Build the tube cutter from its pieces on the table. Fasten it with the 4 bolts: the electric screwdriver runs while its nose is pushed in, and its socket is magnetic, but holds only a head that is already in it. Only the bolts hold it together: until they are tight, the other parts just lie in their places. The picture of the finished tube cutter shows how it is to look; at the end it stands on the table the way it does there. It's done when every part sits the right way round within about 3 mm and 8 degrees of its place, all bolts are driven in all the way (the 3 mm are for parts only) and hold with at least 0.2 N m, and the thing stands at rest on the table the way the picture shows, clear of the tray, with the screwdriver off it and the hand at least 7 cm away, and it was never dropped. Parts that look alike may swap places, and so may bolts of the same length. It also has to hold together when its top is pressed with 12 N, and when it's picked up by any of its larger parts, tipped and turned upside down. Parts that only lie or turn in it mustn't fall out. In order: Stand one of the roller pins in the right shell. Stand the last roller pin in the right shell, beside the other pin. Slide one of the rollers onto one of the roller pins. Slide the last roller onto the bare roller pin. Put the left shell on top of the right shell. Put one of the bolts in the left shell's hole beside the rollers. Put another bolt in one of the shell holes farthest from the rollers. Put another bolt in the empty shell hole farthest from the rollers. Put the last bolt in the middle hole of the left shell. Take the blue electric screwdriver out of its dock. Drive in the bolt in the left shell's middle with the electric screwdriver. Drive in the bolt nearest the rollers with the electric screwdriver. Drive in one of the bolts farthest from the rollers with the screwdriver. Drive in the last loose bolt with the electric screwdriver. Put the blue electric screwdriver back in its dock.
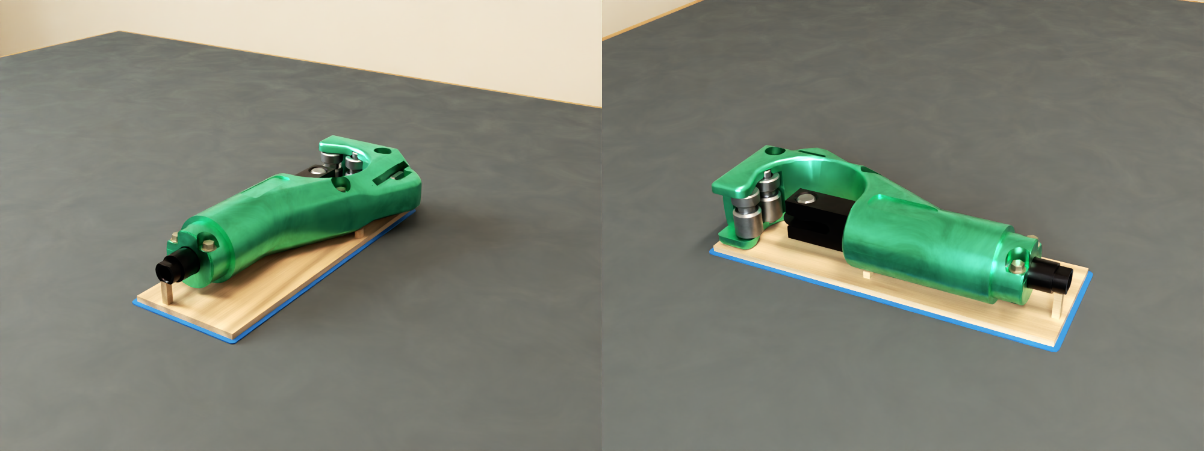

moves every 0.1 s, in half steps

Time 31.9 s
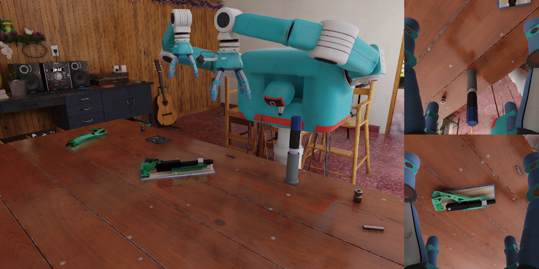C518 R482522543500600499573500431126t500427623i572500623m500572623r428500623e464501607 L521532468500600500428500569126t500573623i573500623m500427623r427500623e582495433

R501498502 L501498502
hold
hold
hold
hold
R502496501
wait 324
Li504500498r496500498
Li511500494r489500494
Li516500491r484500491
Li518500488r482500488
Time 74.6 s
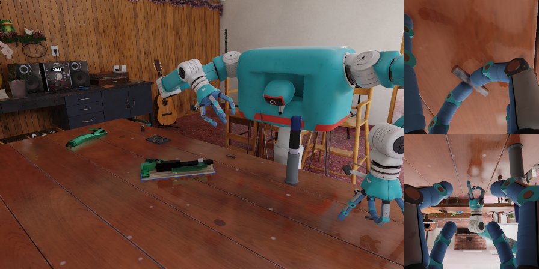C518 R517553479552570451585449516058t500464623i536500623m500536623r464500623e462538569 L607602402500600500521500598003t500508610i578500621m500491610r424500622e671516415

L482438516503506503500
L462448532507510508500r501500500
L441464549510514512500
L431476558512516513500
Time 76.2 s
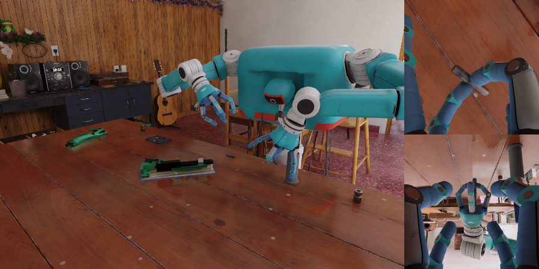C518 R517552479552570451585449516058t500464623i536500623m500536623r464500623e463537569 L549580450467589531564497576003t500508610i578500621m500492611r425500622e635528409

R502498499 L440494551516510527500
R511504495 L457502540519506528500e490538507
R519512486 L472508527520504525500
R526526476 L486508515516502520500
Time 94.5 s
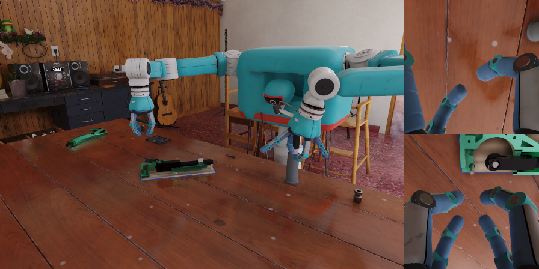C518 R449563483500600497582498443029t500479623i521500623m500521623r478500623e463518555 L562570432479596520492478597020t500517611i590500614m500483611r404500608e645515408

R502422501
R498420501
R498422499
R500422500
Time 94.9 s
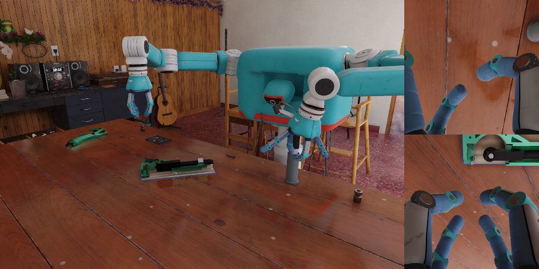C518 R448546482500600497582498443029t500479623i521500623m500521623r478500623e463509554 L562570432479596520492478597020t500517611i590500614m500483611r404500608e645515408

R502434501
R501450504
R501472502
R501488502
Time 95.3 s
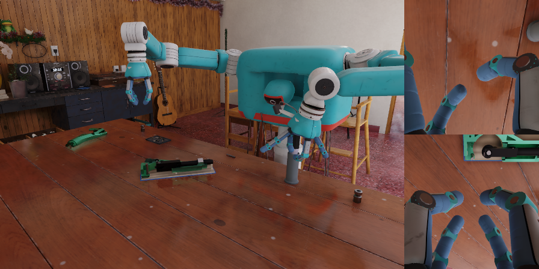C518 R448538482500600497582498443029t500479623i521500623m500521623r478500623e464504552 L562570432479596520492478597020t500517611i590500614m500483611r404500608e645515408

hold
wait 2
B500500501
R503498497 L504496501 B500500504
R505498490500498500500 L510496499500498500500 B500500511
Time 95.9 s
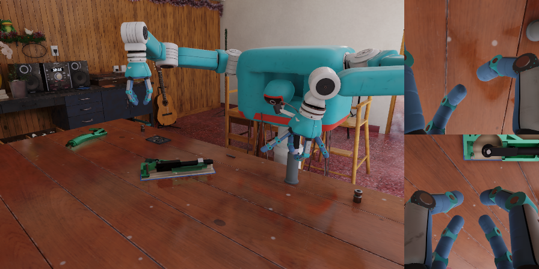C518 R449538481500600497583498444029t500479623i521500623m500521623r478500623e465504552 L563570431479596520491478597020t500517611i590500614m500483611r404500608e645514408

R511496480500494500500 L518498497500496500500 B500500520
R517494472500494500500 L526498495500494500500 B500501527
R520496469500494500500 L527498494500494500500 B500502532
R518498470500494500500 L526498495500494500500 B500503538
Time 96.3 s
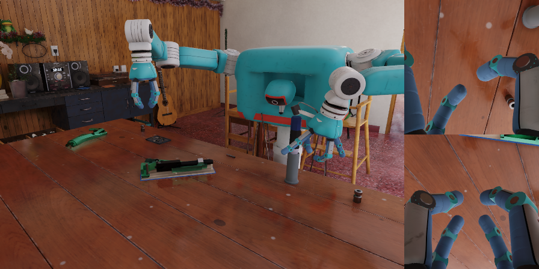C518 R457537464501600497589498455029t500479623i521500623m500521623r478500623e467503537 L577570429477596517479478595020t500517611i590500614m500483611r404500608e659513414

R519498472501494502500 L526498497500494500500 B500504544
R521496473501494502500 L527498494500494500500 B500506549
R522498475498496501500 L526496495500496500500 B500508554
R522498475498496501500 L524496497500496500500 B500510559
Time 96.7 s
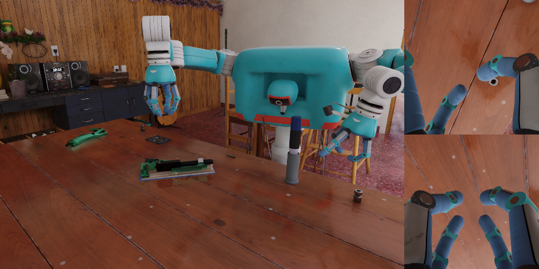C518 R475538439501600497596498473029t500479623i521500623m500521623r478500623e472503513 L599570428474596512460478589020t500517611i590500614m500483611r404500608e682512429

R523496479500496500500 L525496499500496500500 B500512562
R523496481500496500500 L525498499500496500500 B501514567
R524498483500496500500 L525498499500496500500 B502517571
R525498484500496500500 L525498499500496500500 B502519573
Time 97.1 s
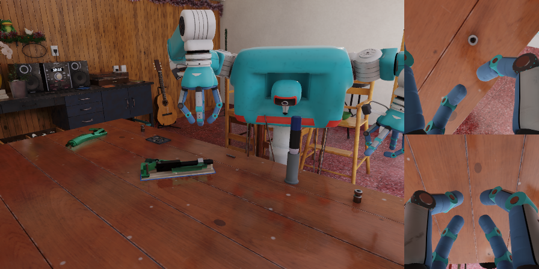C518 R504538413502600498600498498029t500479623i521500623m500521623r478500623e485502487 L627570433472596505440478577020t500517611i590500614m500483611r404500608e706510454

R524496491 L521496502 B503522575
R521496494498498501500 L520496503500498500500 B504525577
R517498495 L516498499 B505528571
R504498501500502500500 L507498496 B505531567
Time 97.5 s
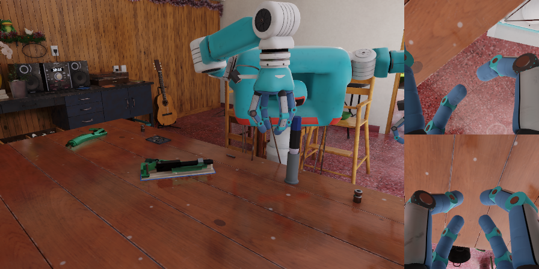C518 R538538395502600498597498523029t500479623i521500623m500521623r478500623e505501459 L652570445471596498423478559020t500517611i590500614m500483611r404500608e724509491

R498496507 L503496495500502500500 B504534564
R498496507500502500500 L503496495500504500500 B504537562
R503498503500502500500 L507498496 B503539563
R507498504 L510498499 B503542560
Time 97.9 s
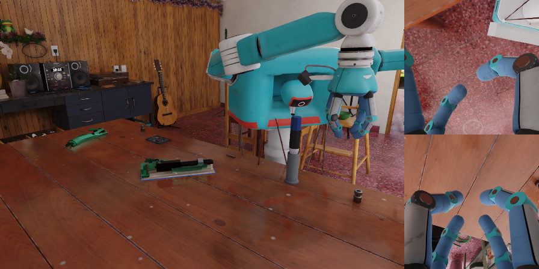C518 R578538385502600499588498547029t500479623i521500623m500521623r478500623e525502439 L676570463473596491410478537020t500517611i590500614m500483611r404500608e730509524

R504496505500502500500 L508496500500502500500 B503545558
R499496504 L506496498 B503548553
R495498504500504500500 L504498493500504500500 B502551548
R491498505 L502498493 B501553545
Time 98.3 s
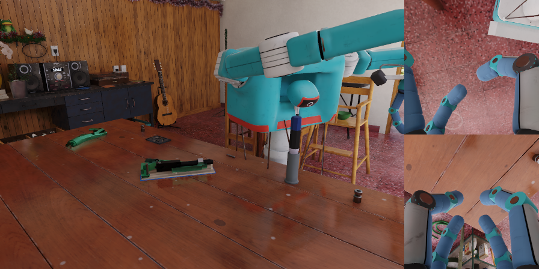C518 R611538385502600499577499564029t500479623i521500623m500521623r478500623e547502423 L691570481475596485404478518020t500517611i590500614m500483611r404500608e729509554

R490496503500504500500 L502496493500504500500 B501556540
R490496503500504500500 L504496493 B500558535
R488498501500504500500 L504498491500504500500 B500560530
R484496503499504498500 L500496492499504498500 B499562526
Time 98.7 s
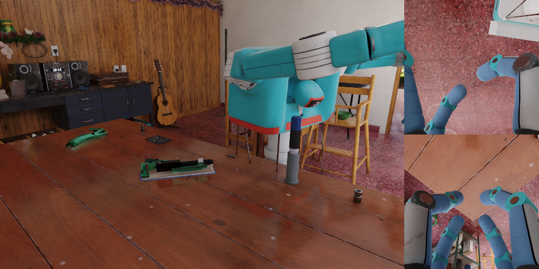C518 R634537388503600499567499574029t500479623i521500623m500521623r478500623e565502414 L699570495477596482403478504020t500517611i590500614m500483611r404500608e723510573

R485496500500504500500 L501498489500504500500 B499564520
R482498497500506500500 L500498485500506500500 B499566515
R480498497500506500500 L500498485500506500500 B498568508
R476496495502506499500 L497496484500506500500 B497569500
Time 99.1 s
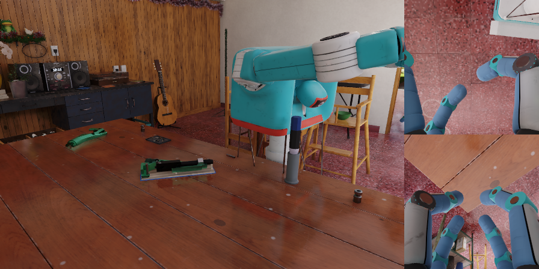C518 R643538390502600500564499577029t500479623i521500623m500521623r478500623e573503408 L703571499478596481403478500020t500517611i590500614m500483611r404500608e720511582

R471494494500506500500 L493494483500506500500 B496570497
R479494500 L495494489 B495570498
B493570499
R499498504 L499498504 B487569501
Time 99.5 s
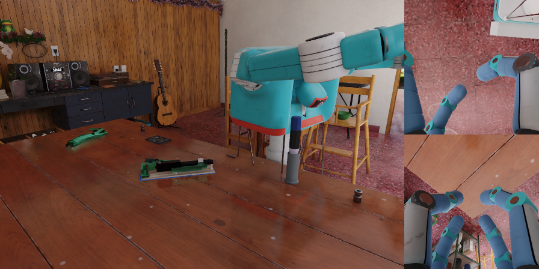C518 R633537388502600499569499572029t500479623i521500623m500521623r478500623e565503407 L701570492477596483403478507020t500517611i590500614m500483611r404500608e722512575

R508498506501498498500 L500498513499498498500 B477567519
R528494519500494500500 L505496532499494498500 B468565525
R530492516498492501500 L505496532500492500500 B461565525
R515496508 L499496517 B454564525
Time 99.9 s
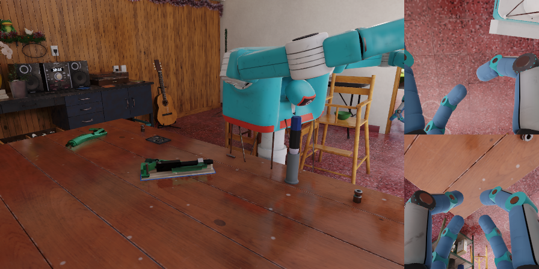C518 R630537400502600500566499575029t500479623i521500623m500521623r478500623e562502418 L694570507478596482402478503020t500517611i590500614m500483611r404500608e715511587

B447563525
R499496502 L497496503 B441562525
R496494501 L497496503 B435560524
L494496502 B431559524
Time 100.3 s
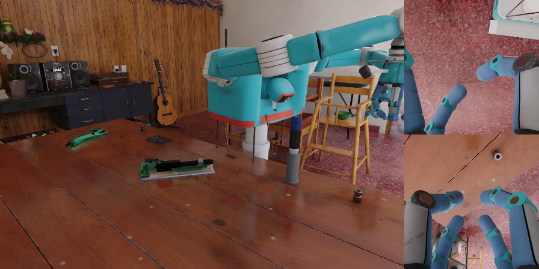C518 R615537419503600500566499575029t500479623i521500623m500521623r478500623e548502437 L678570527478596482402478503020t500517611i590500614m500483611r404500608e701510606

R494496500 L495496497 B428558524
R495498497 L495498497 B425557524
R493496498 L494498500 B425555524
R493498498 L493498498 B426554524
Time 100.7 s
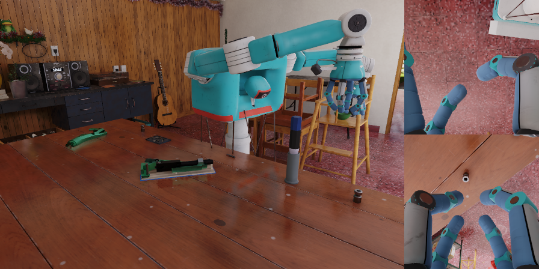C518 R596537442503600500566499575029t500479623i521500623m500521623r478500623e529502460 L659570550478596482402478503020t500517611i590500614m500483611r404500608e683511628

R495498497 L494498495 B427553523
R495496497 L494496495 B430552523
R495496497 L494496495 B433551523
R493496498 L495496497 B438550523
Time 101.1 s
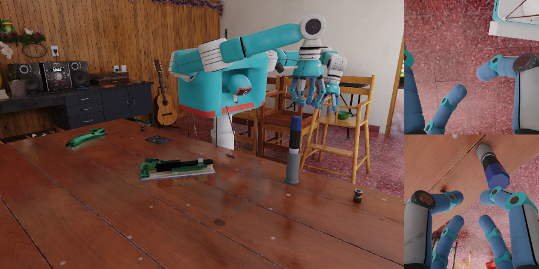C518 R578537463503600499566499575029t500479623i521500623m500521623r478500623e511503482 L641570570478596482402478503020t500517611i590500614m500483611r404500608e666511649

R494498495 L497496497 B445549523
R496498495 L497498497 B451548523
R497496497 L497496497 B459548523
R498498499 L497496497e499494498 B468548523
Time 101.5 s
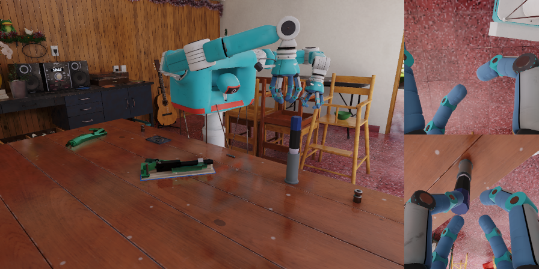C518 R566537476503600499566499575029t500479623i521500623m500521623r478500623e499503496 L630570583478596482402478503020t500517611i590500614m500483611r404500608e655511663

R499498496 L499498496 B477547523
R499498496 L499500496500500500500 B486547523
R495496497 L497498497 B491547519
R487498498500502500500 L495498491500502500500 B494548502
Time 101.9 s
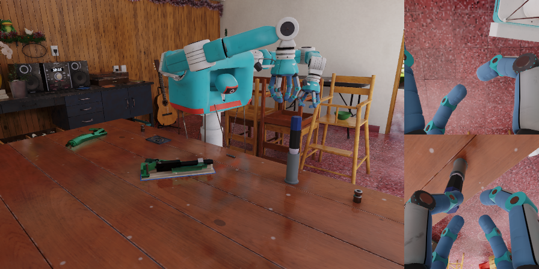C518 R567538479503600499564499577029t500479623i521500623m500521623r478500623e498503499 L628570587478596481402478501020t500517611i590500614m500483611r404500608e651511669

R454496486500508500500 L486496467500508500500 B495549484
R429496479500514500500 L479494450500514500500 B495549467
R419498478502516499500 L473496445500516500500 B494548454
R434498488502510499500e436498488 L474496455500512500500 B493545456
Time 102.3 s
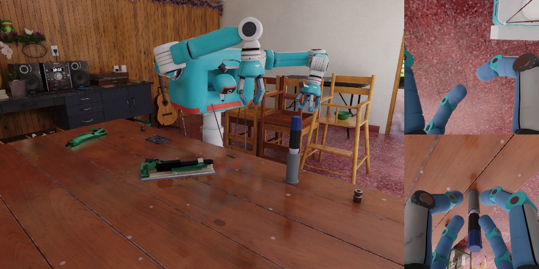C518 R534538472503600499580498560029t500479623i521500623m500521623r478500623e473504499 L618570564474596487405478523020t500517611i590500614m500483611r404500608e656514645

R461496495500506500500 L483498476 B493542457
R479496498 L486498489500502500500 B493540451
R472498496500504500500 L481498485499504498500 B493538441
R457498496500506500500 L471496479499506498500 B494535438
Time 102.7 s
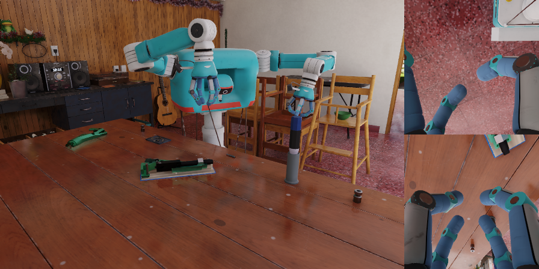C518 R498537474503600498592498540029t500479623i521500623m500521623r478500623e443504513 L601570545473596493413478544020t500517611i590500614m500483611r404500608e656516613

R464498498 L475496485 B494531440
R477496500 L484498488 B495529432
R471496502500504500500 L478498488500504500500 B496526430
R471498502 L477496492 B496523430
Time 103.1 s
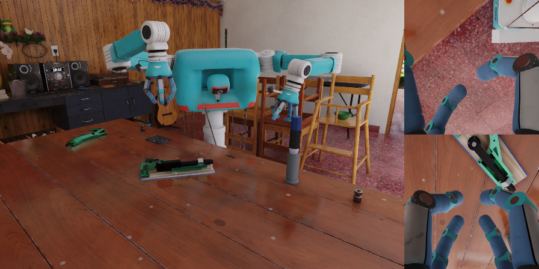C518 R461537484502600498598498517029t500479623i521500623m500521623r478500623e417504535 L578570529472596500426478563020t500517611i590500614m500483611r404500608e649517581

R480498502 L482498497 B496520431
R490494501 L490496501 B497517437
R501496496500498500500 L497496505499498502500 B498514442
R505498490500496500500 L502498506501496502500 B499512445
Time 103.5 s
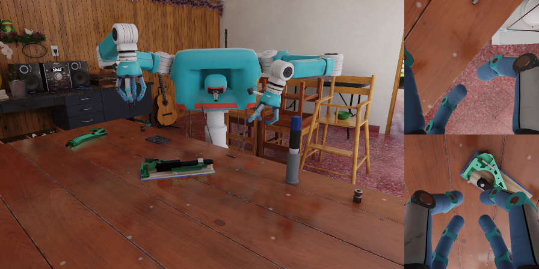C518 R436538498502600497600498500029t500479623i521500623m500521623r478500623e402504559 L558570521471596504438478575020t500517611i590500614m500483611r404500608e638517557

R505496490500496500500 L504498507500496500500 B500510449
R509496489500496500500 L507496508500496500500 B500508459
R520498484501494502500 L515496508500494500500 B500506468
R529498477501492502500 L522496510500492500500 B501505480
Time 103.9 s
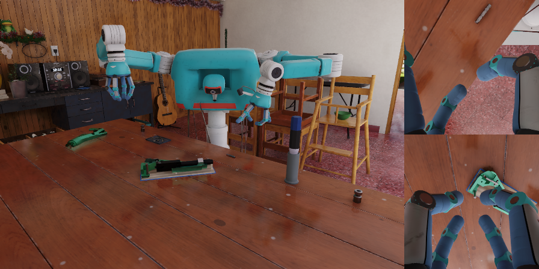C518 R426538504501600498600498493029t500479623i521500623m500521623r478500623e399504571 L550570519472596507443478579020t500517611i590500614m500483611r404500608e632517545

R534496473500492500500 L529498514500492500500
R533494476500492500500 L529498514500492500500
R527496484500492500500 L522496512500492500500
R518496491 L515496508
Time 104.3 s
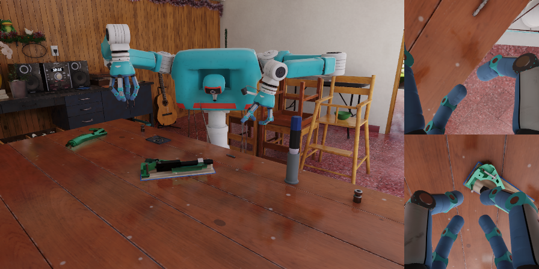C518 R432537501502600498600498498029t500479623i521500623m500521623r478500623e405503567 L555570521472596505439478576020t500517611i590500614m500483611r404500608e636516547

R510498493498498501500 L509498504500498500500
R505498496
hold
hold
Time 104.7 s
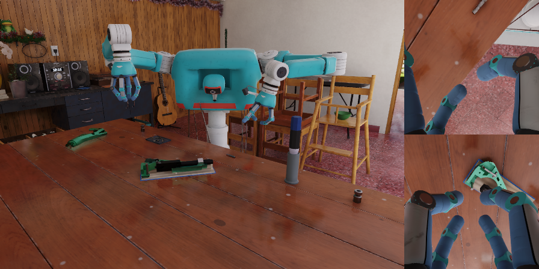C518 R433537500501600497600498499029t500479623i521500623m500521623r478500623e406503567 L555570521472596505439478576020t500517611i590500614m500483611r404500608e637515548

L501496502
hold
B500500500
hold
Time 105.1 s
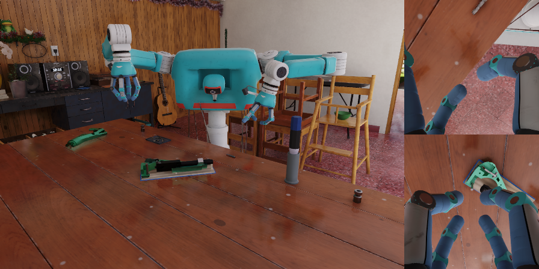C518 R432538500501600498600498498029t500479623i521500623m500521623r478500623e406503567 L555570521472596505439478576020t500517611i590500614m500483611r404500608e637515548

hold
R502496499 L501498502
hold
hold
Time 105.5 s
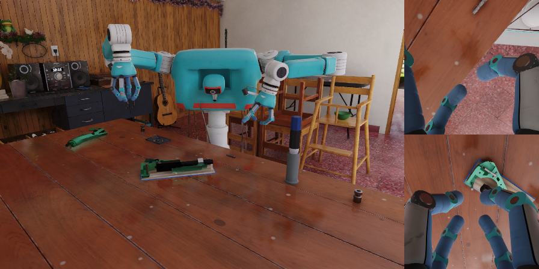C518 R433538500501600498600498498029t500479623i521500623m500521623r478500623e407503567 L555570521472596505439478576020t500517611i590500614m500483611r404500608e637515548

R501496504
hold
hold
hold
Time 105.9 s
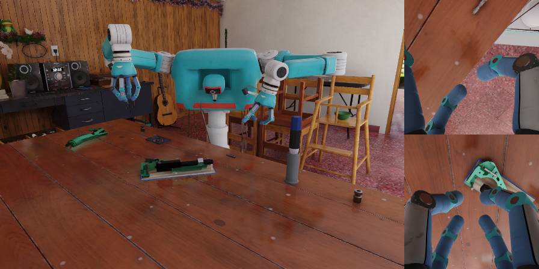C518 R433538500501600497600498498029t500479623i521500623m500521623r478500623e407503567 L555570521472596505439478576020t500517611i590500614m500483611r404500608e637515548

hold
hold
hold
hold
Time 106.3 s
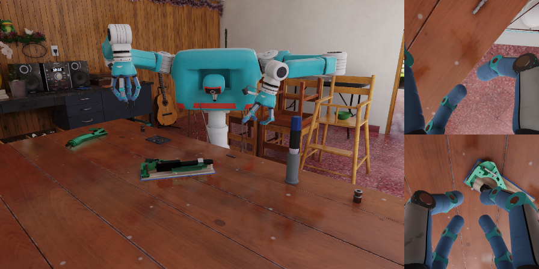C518 R433538499501600497600498498029t500479623i521500623m500521623r478500623e407503567 L555570521472596505439478576020t500517611i590500614m500483611r404500608e637515548

hold
hold
hold
R499496502
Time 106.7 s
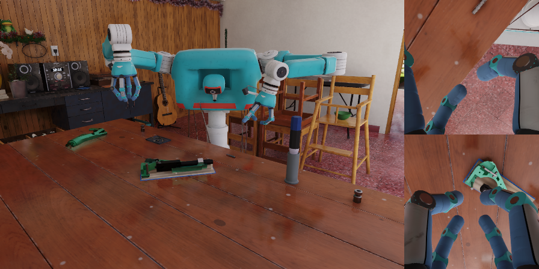C518 R433537499501600497600498499029t500479623i521500623m500521623r478500623e407503566 L555570521472596505439478576020t500517611i590500614m500483611r404500608e637515548

hold
hold
hold
hold
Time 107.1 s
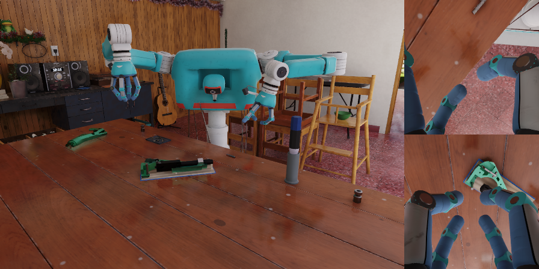C518 R433537500501600497600498499029t500479623i521500623m500521623r478500623e406503566 L555570521472596505439478576020t500517611i590500614m500483611r404500608e637515548

hold
hold
hold
hold
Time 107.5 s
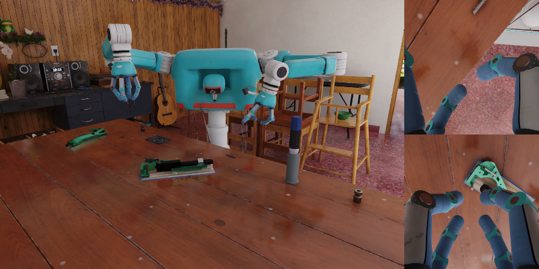C518 R433537500501600497600498499029t500479623i521500623m500521623r478500623e406503566 L555570521472596505439478576020t500517611i590500614m500483611r404500608e637515548

hold
hold
hold
hold
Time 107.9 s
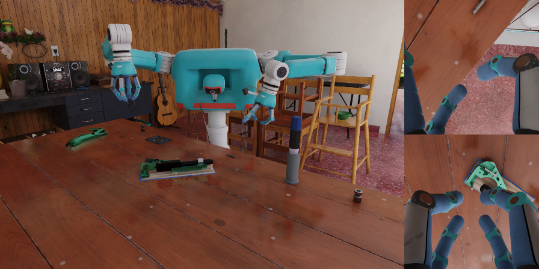C518 R433537500501600497600498499029t500479623i521500623m500521623r478500623e406503566 L555570521472596505439478576020t500517611i590500614m500483611r404500608e637515548

hold
hold
hold
hold
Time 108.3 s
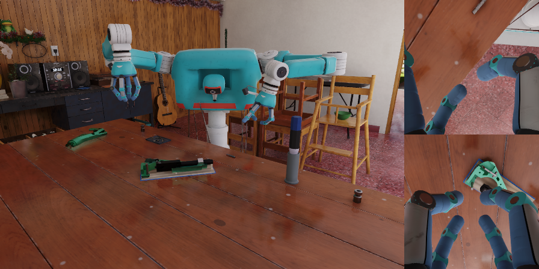C518 R433537500501600497600498499029t500479623i521500623m500521623r478500623e406503566 L555570521472596505439478576020t500517611i590500614m500483611r404500608e637515548

hold
hold
hold
hold
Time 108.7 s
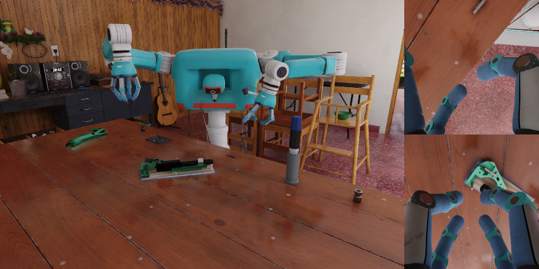C518 R433537500501600497600498499029t500479623i521500623m500521623r478500623e406503566 L555570521472596505439478576020t500517611i590500614m500483611r404500608e637515548

hold
hold
hold
R502500506499498498500t500499500i501500500m500501500 L498500501500498500500
